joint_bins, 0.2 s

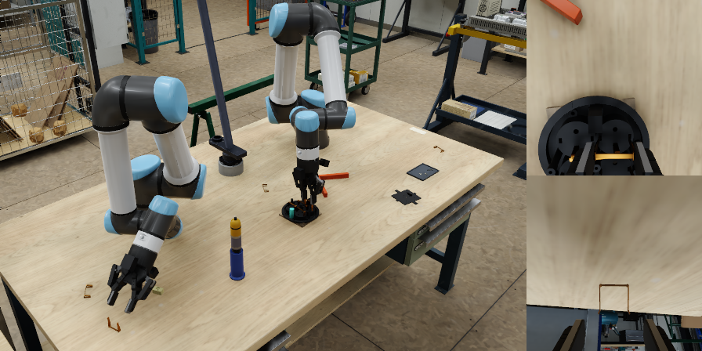R joints -49 28 149 225 108 -165, 407 -721 66, 24 -72 -65, 95 31 0, 53. L joints 37 16 117 140 92 125, 416 2 78, 12 -3 -99, 99 -3 12, 35. Camera 1393 -1133 1067, -62 59 -52, 69 73 0

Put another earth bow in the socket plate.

128 128 128 128 128 128 157 129 130 125 123 130 129 79
